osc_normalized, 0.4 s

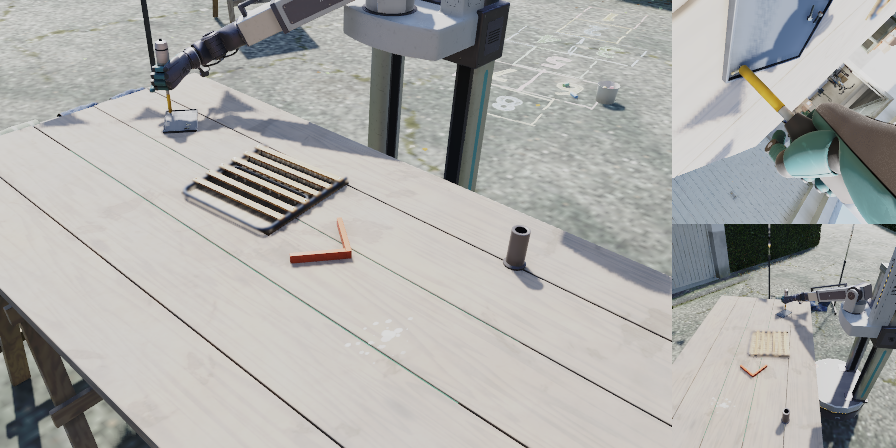R 609 -455 107, 68 -72 -13, 66 68 -31, 0, tips 37 65 102, 19 32 73, 6 28 74, -8 26 69, -21 27 70. Base. Camera 1573 1208 853, -61 -56 -56, -68 73 1

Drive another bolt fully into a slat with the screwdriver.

[-0.016, -0.016, 0.001, 0.004, -0.003, -0.018, 1.00, 0.000, 0.000, 0.000, 0.000, 0.000, 0.000, -0.001, 0.002, -0.006, 0.000, 0.000, 0.000, 0.000, 0.000, 0.000, 0.000, 0.000, 0.000]
